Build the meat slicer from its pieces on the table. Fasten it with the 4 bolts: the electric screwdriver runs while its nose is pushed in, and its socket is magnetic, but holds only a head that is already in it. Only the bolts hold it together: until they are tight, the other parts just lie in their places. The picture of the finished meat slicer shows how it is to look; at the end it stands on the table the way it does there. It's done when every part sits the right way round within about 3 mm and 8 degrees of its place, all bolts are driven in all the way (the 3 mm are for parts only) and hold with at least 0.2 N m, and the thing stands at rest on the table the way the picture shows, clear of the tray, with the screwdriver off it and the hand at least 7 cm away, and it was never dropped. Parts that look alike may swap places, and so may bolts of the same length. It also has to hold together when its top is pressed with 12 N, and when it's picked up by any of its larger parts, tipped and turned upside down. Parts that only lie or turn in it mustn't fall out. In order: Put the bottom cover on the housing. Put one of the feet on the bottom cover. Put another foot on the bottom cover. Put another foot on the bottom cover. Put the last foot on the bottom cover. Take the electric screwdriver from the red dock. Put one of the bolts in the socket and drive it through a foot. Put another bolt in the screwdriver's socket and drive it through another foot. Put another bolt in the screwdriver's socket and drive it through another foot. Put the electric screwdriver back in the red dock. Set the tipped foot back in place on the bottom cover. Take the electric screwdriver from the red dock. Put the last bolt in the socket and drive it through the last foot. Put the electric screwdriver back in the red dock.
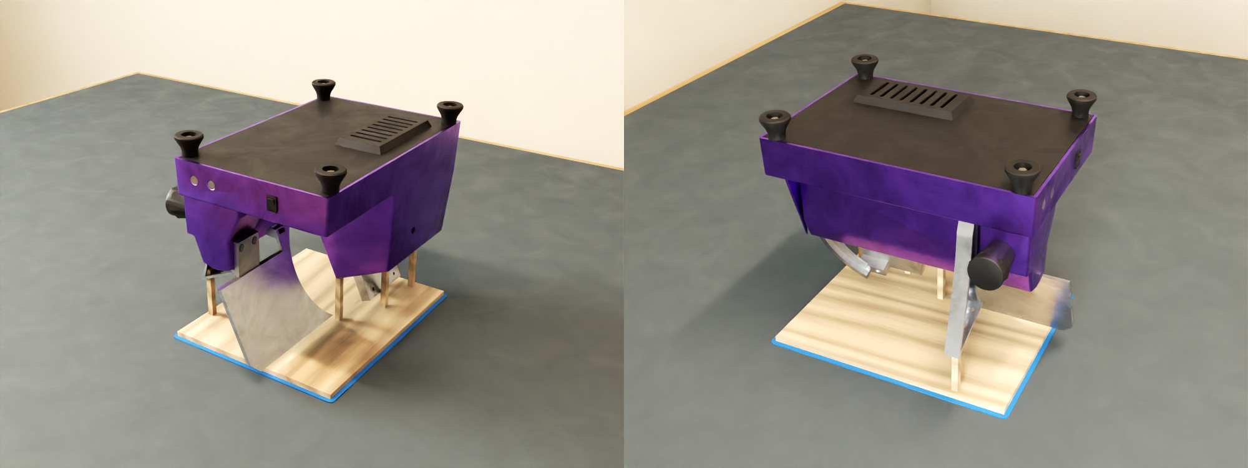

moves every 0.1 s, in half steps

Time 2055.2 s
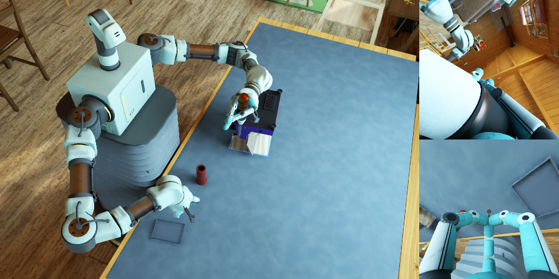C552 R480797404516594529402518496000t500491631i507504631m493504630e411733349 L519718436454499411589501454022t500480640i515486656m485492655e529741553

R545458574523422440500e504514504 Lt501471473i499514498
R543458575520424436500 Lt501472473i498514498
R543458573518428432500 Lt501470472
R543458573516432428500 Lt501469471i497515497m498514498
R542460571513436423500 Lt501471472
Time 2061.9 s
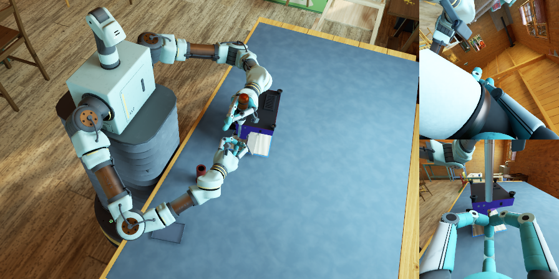C552 R529765453547511588574550454000t500491631i507504631m493504630e438769372 L519718436454499411589501454023t500480640i517484657m487493654e529741553

Lt501473475i496515498m498514498
Lt501474475i494517497m500515497
Lt501473475m499515497
Lt501471473i497516497
Lt501472474i497516497m499514498
Lt501472474
Lt501471473i497516496m499514498
Lt501470472m499515498
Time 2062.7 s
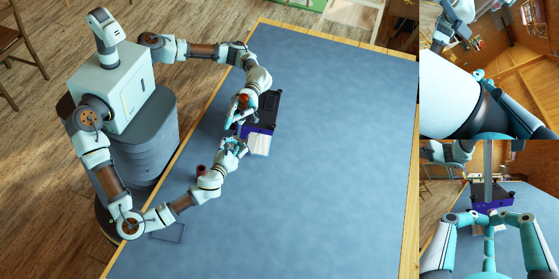C552 R529765453547511588574550454000t500491631i507504631m493504630e438769372 L519718436454499411589501454019t500482641i511488655m484492656e529741553

Lt501471473
Lt501473475m500515497
Lt501474475i502512499m503517496
Lt501471473m506519495
Lt501470472i501511499m508520495
Lt501472473m508520494
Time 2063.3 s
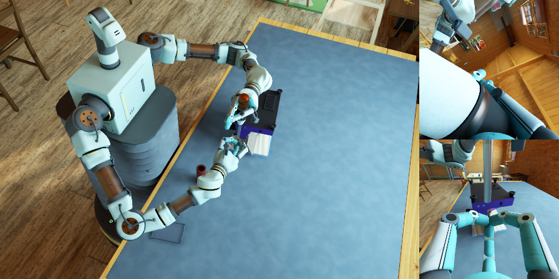C552 R529765453547512588574550454000t500491631i507504631m493504630e438769372 L519718436454499411589501454021t500479640i511489654m482490656e529741553

Lt501473474m504518495
Lt501473475i500512499m508520493
Lt501475476m503518495
Lt501473474m505519494
Lt501471473i499513498m499515496
Lt501474475i498513498m499515496
Lt501475476
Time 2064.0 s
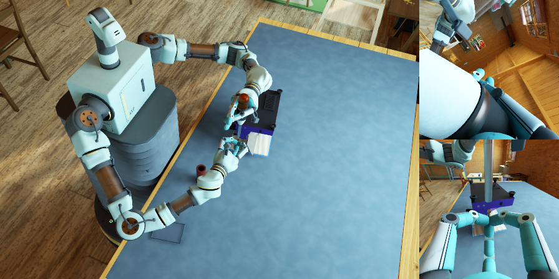C552 R529765453547512588574550454000t500491631i507504631m493504630e438769372 L519718436454499411589501454017t500478639i513488655m491496652e529741553

Lt501475477m497514498
Lt501475477i498513498m495513499
Lt501474476
Lt501471474m496513498
Lt501470474m496513498
Lt501471473m496513499
